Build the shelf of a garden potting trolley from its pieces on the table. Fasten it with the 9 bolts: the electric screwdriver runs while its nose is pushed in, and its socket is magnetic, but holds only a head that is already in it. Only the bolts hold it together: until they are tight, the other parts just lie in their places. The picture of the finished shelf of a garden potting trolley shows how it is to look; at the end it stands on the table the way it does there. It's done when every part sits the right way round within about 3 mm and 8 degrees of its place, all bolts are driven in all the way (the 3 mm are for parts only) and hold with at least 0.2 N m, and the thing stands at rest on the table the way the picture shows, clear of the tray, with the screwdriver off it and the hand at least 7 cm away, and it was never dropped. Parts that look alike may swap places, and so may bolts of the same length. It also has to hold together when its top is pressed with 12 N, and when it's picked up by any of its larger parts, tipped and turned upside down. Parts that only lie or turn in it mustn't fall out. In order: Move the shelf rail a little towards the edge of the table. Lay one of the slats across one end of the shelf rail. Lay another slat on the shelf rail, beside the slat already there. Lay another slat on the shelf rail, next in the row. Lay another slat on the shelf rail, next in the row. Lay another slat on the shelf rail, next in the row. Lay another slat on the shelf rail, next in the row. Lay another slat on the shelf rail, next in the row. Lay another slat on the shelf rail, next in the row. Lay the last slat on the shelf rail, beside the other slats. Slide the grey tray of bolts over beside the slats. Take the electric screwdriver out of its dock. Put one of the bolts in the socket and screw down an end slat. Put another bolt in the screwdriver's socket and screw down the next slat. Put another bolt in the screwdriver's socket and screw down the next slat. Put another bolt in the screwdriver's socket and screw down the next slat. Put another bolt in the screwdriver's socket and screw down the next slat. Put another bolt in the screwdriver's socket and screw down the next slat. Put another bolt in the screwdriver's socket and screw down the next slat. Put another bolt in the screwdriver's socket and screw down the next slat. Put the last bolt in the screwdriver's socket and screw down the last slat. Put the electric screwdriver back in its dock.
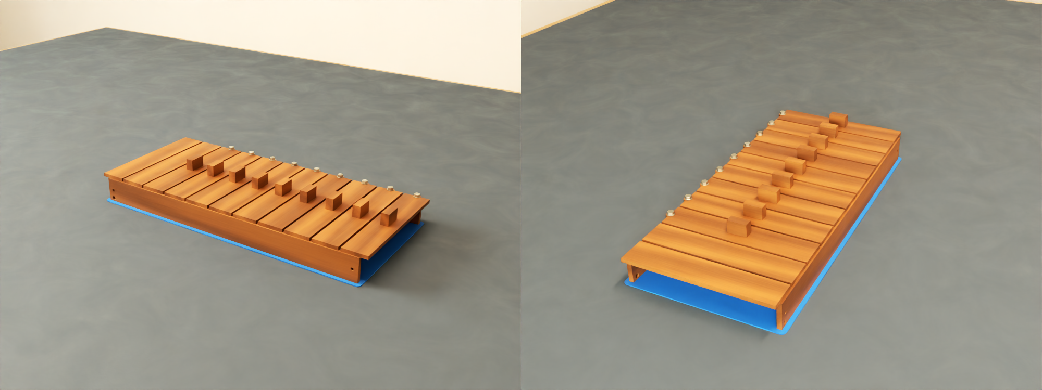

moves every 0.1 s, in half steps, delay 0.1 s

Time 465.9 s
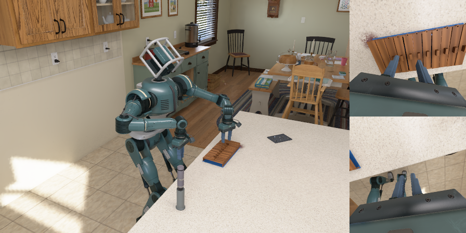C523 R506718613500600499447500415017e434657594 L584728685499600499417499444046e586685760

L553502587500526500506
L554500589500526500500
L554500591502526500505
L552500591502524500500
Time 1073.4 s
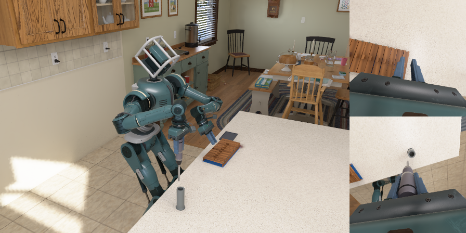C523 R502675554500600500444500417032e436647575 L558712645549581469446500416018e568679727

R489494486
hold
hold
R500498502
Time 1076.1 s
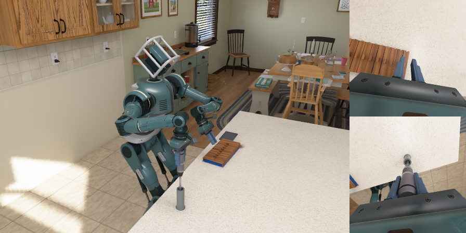C523 R505686546499600500443499418032e439650575 L558712645549581469446500416018e568679727

R500554500e490508500
R500554500
R500546500
R498536500
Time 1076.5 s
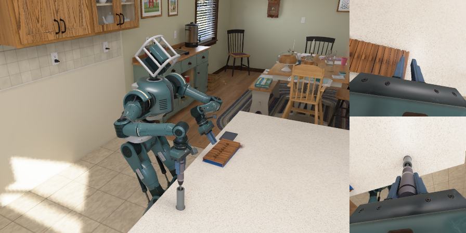C523 R505698546499600500443499418032e437653575 L558711645549581469446500416018e568679727

R500522502
R500518502
R500512500
R498506500
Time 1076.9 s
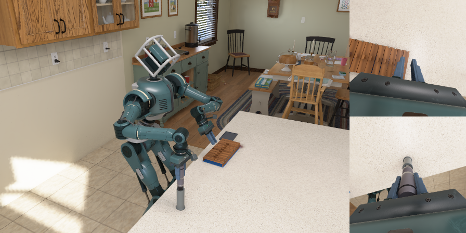C523 R505705546499600500443499418032e437655575 L558712645549582469446500416018e568679727

hold
hold
hold
hold
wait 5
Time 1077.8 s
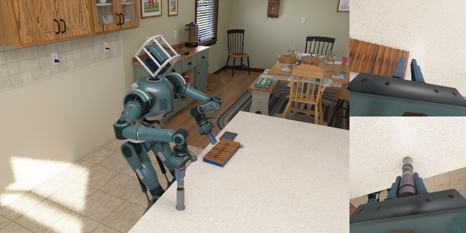C523 R505706546500600500443500418032e436655575 L558712645549582469446500416018e568679727

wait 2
R498502500500500502528
hold
R500500500
hold
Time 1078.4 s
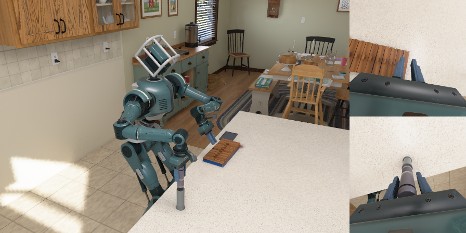C523 R504706546499600500443499418050e436655575 L558711645549581469446500416018e568679727

hold
hold
R500496502
R500486502
R500468500
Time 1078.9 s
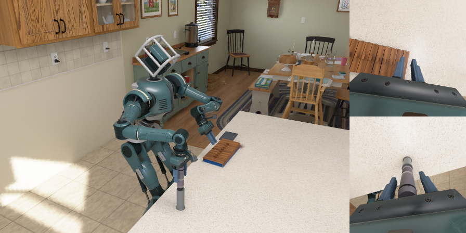C523 R505706546499600500443499418060e436655575 L558712645549581469446500416018e568679727

R500448500
R502432500
R502426502
R500426500
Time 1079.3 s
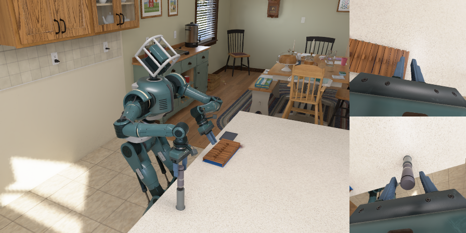C523 R505696546499600500443499418060e437652575 L558712645549581469446500416018e568679727

R500430498
R498442498
R500460500
R500478502
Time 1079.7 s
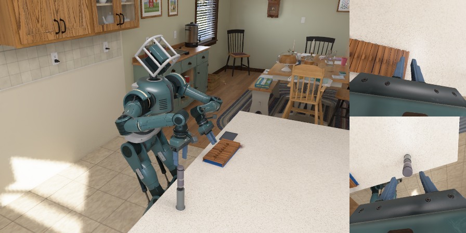C523 R505681546499600500443499418060e440649575 L558712645549581469446500416018e568679727

R500490500
R500498500
hold
hold
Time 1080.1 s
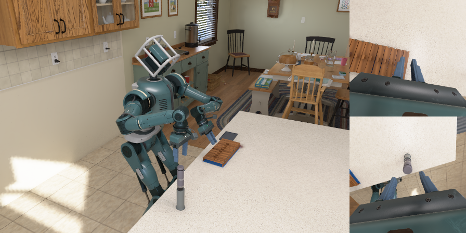C523 R505678546499600500443499418060e441648575 L558712645549581469446500416018e568679727

hold
hold
hold
hold
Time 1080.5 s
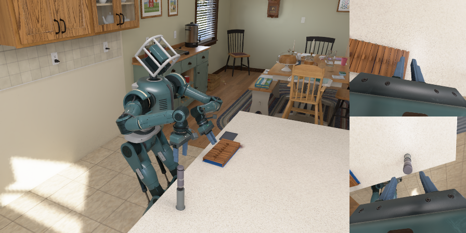C523 R505678546499600500443499418060e441648575 L558712645549581469446500416018e568679727

hold
hold
hold
hold
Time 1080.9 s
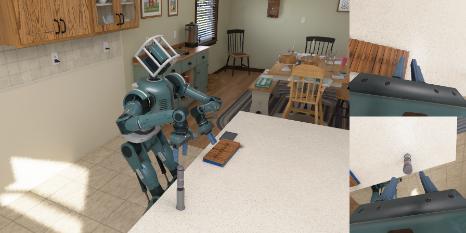C523 R505678546499600500443499418060e441648575 L558712645549581469446500416018e568679727

done
